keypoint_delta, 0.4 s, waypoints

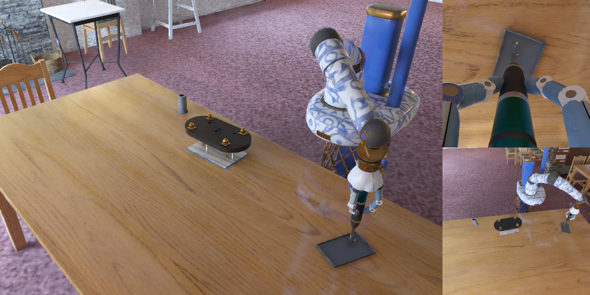R 397 778 888, 3 100 1, 19 1 -98, 21, tips 0 -24 145, 15 9 146, -12 7 146. Base. Camera 933, 0 54 84, 100 0 0

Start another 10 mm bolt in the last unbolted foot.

R470501476512499493488499501t499531481i468477471m530477472 B500500500
